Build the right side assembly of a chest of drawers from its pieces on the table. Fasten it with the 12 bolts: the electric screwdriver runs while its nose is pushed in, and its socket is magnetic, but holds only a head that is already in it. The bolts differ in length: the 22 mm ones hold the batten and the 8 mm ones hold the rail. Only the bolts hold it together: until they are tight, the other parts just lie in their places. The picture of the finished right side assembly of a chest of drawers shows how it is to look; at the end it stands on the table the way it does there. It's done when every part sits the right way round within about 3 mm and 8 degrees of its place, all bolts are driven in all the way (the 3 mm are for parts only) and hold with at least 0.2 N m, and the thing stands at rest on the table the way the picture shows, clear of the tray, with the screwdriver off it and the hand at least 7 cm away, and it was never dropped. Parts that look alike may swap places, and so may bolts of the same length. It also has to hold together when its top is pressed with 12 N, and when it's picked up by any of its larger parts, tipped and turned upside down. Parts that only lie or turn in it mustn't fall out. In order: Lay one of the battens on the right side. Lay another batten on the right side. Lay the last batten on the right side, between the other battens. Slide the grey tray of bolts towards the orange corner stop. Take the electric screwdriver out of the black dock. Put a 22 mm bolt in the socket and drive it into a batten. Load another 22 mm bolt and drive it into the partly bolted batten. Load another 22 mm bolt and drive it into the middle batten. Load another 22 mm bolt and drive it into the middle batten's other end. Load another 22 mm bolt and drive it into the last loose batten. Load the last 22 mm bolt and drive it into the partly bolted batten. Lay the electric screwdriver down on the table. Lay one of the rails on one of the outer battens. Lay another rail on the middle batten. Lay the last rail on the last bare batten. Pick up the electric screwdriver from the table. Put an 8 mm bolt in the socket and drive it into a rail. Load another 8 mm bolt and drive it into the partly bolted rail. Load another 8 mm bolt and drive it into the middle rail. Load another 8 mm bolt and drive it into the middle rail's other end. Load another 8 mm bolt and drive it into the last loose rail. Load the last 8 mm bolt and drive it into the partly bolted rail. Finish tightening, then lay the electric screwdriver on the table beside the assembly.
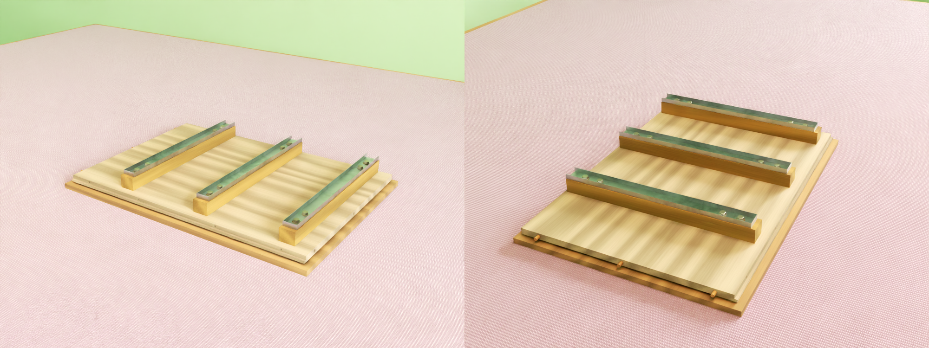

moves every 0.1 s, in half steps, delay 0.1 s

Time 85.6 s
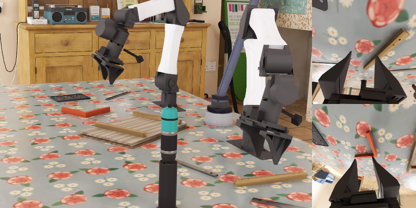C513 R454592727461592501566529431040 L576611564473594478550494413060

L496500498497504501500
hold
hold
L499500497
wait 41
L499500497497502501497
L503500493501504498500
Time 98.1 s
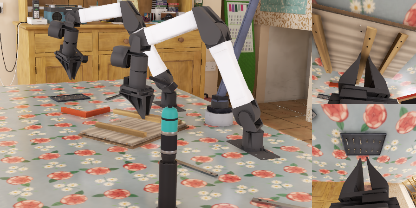C513 R412599782485597518430502429013 L492609663489599511439502421016

R499506508 L500530520
L498522510
R501502498 L493514506
hold
hold
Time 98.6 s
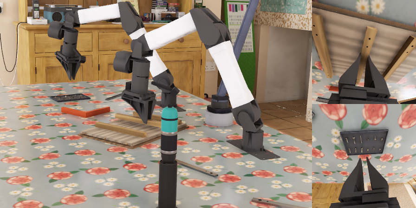C513 R412600784486598518426502433013 L493613666489599511439502420016

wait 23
L500504500
L502508501
L503512499
L500510500
L497506503
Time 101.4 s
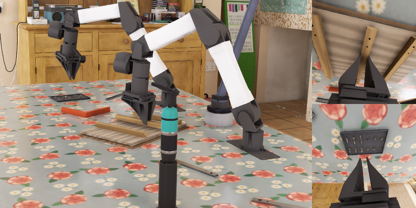C513 R412600784486598517426502433013 L493614666489599511440502420016

hold
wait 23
L497502501
L497506501
L497510501
L497512501
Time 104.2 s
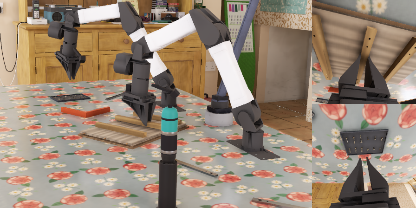C513 R412600784486598517426502433013 L493615667488599511440502420016

L499514502500498500500
L499512502
L500512500498498499500
L500514500
hold
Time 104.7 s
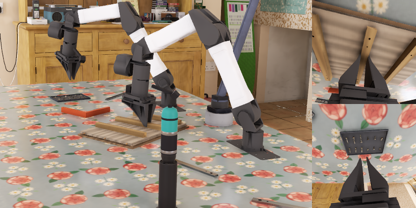C513 R412600784486598517426502433013 L493616667488599511440502420016

L501508498
L498506499
hold
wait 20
L500506500499498502516
hold
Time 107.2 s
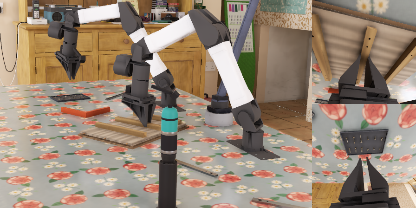C513 R412600784486598517426502433013 L493616667489599511440502420016

hold
L498504499
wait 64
R503504497 L498496499
R505506498 L501482498
R506508501496502498500 L497466492501496503500
R506508502496502498500 L491448485501492503500
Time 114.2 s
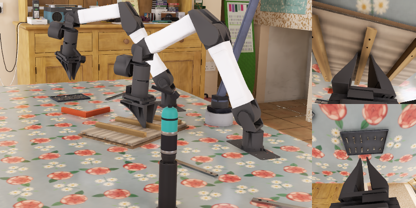C513 R412600784487598517426502433013 L493616667488599511440502420032

R502506505496502498500 L477442466502486505503
R501506507496502498500 L457448443504476510500
R503510508494502498500 L442462417505468513503
R506512507494502498500 L434472396507460518500
R508516506493502497500 L429474387508458521500
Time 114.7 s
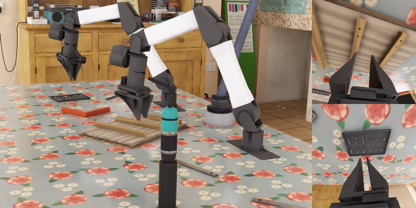C513 R413601785488598516425502434013 L487607660482598512447501415038

R510518507493502495500 L429474381509456525500
R511520509493502495500 L432472378509456525505
R513520510492504494500 L438472376506456527500
R515522511492504494500 L445470374505458528500
R519524512490504493500 L450468372503458528500
